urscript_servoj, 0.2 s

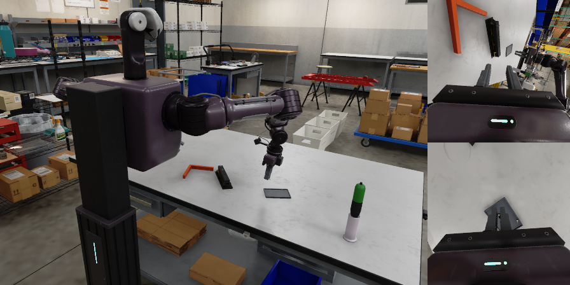R joints 97 43 -123 78 -58 18 -146, 552 -279 84, 0 16 -99, 100 5 1, 6. L joints 77 82 -109 123 -12 13 -30, 435 137 170, 37 -78 -50, 22 -45 86, 32. Torso joints 727. Base. Camera -654 -758 719, 79 51 -35, 55 -84 2
servoj([1.7010, 0.7536, -2.1494, 1.3589, -1.0061, 0.3157, -2.5454]) # right
rq_move(241) # right
servoj([1.3426, 1.4299, -1.8995, 2.1538, -0.2020, 0.2267, -0.5256]) # left
rq_move(181) # left
set_torso([0.727])
set_base([0.000, 0.000, 0.0000])

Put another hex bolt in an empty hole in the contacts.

servoj([1.6805, 0.8087, -2.0610, 1.4319, -0.9656, 0.3895, -2.4820]) # right
rq_move(255) # right
set_base([0.000, 0.000, 0.0002])
